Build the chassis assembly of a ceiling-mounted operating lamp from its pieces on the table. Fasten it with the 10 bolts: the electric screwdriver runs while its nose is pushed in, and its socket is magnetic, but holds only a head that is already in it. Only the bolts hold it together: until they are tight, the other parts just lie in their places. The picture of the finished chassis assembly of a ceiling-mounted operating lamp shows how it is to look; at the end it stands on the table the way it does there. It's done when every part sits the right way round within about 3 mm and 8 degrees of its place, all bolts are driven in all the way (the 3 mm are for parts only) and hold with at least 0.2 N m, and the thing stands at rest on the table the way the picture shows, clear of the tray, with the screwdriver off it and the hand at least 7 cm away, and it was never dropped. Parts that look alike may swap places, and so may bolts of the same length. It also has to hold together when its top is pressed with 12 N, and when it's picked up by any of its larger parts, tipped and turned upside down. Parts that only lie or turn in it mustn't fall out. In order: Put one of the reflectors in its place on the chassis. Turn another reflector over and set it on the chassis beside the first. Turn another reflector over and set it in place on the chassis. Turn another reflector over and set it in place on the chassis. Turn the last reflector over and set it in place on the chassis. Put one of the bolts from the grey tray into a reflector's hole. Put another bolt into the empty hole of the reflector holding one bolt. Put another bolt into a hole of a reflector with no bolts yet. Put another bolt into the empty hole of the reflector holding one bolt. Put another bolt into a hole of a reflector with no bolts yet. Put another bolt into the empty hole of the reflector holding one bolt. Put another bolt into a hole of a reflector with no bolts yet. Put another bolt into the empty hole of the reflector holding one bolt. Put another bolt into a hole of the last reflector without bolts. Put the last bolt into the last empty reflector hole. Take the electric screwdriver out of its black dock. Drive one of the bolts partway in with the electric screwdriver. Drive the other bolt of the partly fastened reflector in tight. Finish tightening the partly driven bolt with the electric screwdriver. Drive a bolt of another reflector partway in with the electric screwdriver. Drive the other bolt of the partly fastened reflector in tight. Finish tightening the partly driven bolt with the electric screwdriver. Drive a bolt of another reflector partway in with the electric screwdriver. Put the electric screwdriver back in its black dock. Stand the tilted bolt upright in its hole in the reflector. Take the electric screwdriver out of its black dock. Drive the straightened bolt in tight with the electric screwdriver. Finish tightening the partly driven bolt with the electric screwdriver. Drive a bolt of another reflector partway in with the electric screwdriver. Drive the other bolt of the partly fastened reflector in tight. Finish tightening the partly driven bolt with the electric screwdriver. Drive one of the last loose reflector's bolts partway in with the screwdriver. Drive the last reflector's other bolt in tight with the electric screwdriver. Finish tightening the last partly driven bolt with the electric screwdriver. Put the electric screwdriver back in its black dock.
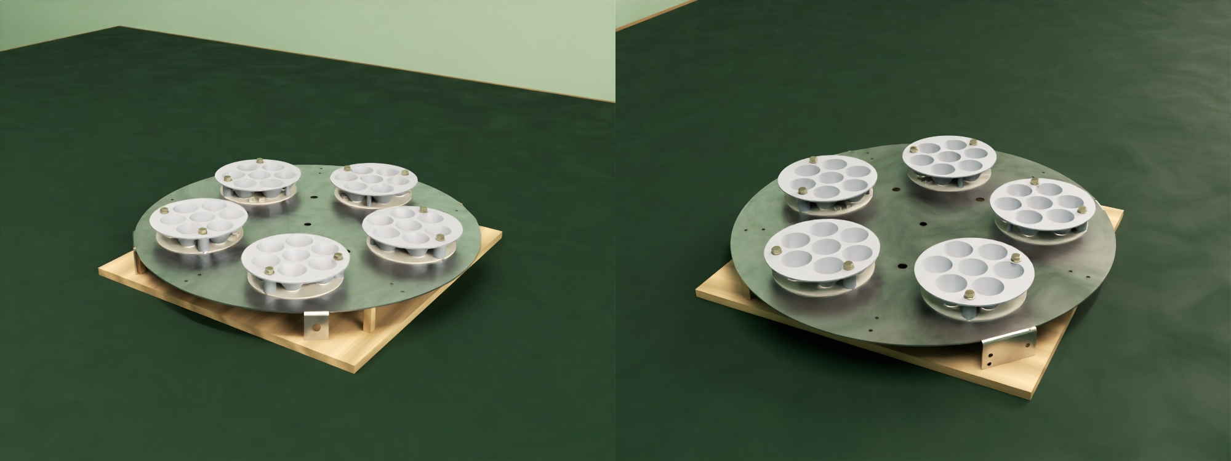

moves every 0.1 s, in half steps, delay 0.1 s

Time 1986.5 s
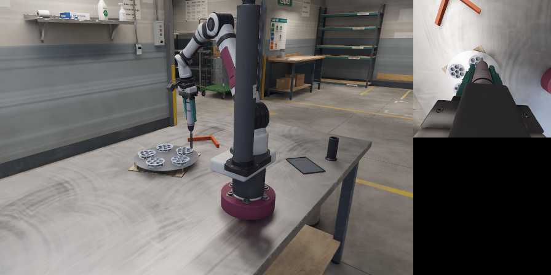C519 R486584549510599507563500422032

hold
hold
R500508500
hold
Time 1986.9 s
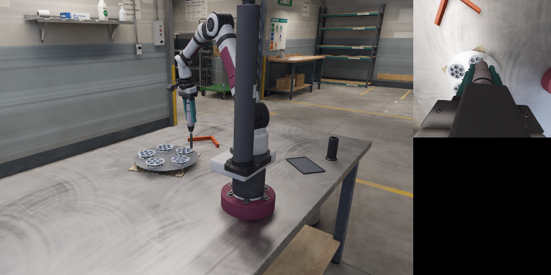C519 R486584549510599507563500422032

hold
hold
hold
hold
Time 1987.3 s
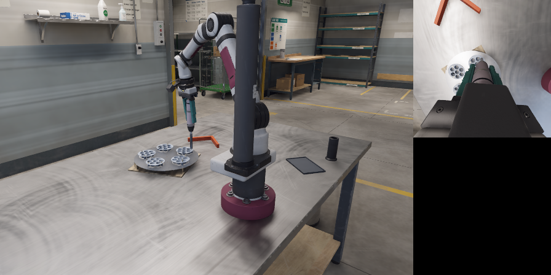C519 R486584549510599507563499422032

hold
R500508500
hold
hold
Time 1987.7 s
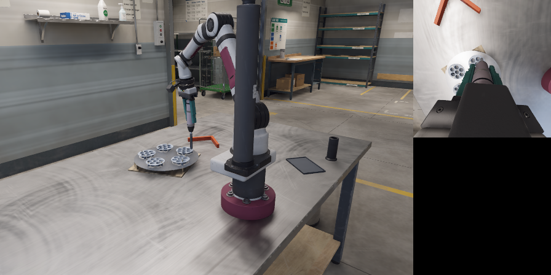C519 R486585549510599507563499422032

hold
hold
hold
hold
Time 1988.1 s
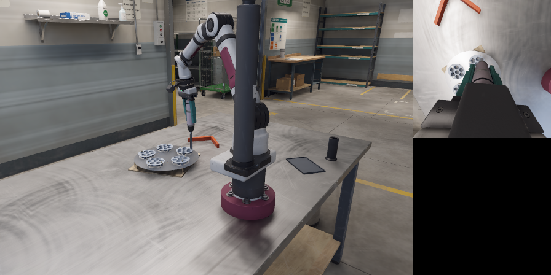C519 R486585549510599507563499422032

R502508500
hold
hold
R500506500
